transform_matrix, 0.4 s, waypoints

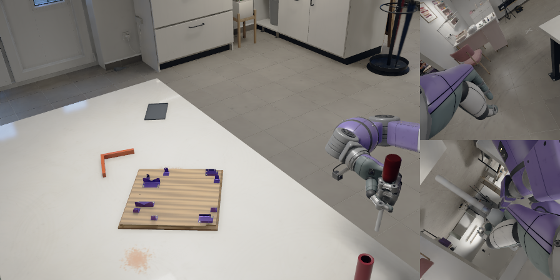R 355 -203 294, 75 66 -5, -67 74 -5, 0, tips 35 64 102, 21 41 64, 5 40 64, -10 38 58. L 471 331 318, 0 0 -100, -97 -25 0, 5, tips 15 -32 124, 15 -62 125, 7 -44 74, -10 -41 66. Base. Camera 1056 240 983, -42 -73 -55, -85 53 -6
right matrix: -0.007 -0.667 0.745 0.355 -0.073 0.744 0.665 -0.203 -0.997 -0.050 -0.054 0.294; gripper: 0.000; thumb: 0.035 0.064 0.102; index: 0.021 0.041 0.064; middle: 0.005 0.040 0.064; ring: -0.010 0.038 0.058
left matrix: 0.254 -0.967 -0.001 0.471 -0.967 -0.254 0.000 0.331 0.000 0.001 -1.000 0.318; gripper: 0.005; thumb: 0.015 -0.032 0.124; index: 0.015 -0.062 0.125; middle: 0.007 -0.044 0.074; ring: -0.010 -0.041 0.066
base: 0.000 0.000 0.000

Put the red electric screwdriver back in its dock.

right matrix: -0.008 -0.668 0.744 0.354 -0.073 0.743 0.665 -0.203 -0.997 -0.049 -0.055 0.295; thumb: 0.034 0.064 0.102; index: 0.022 0.048 0.058; middle: 0.005 0.047 0.060; ring: -0.010 0.040 0.056
left matrix: 0.254 -0.967 -0.001 0.471 -0.967 -0.254 0.000 0.331 0.000 0.001 -1.000 0.319
base: 0.014 0.015 -0.003
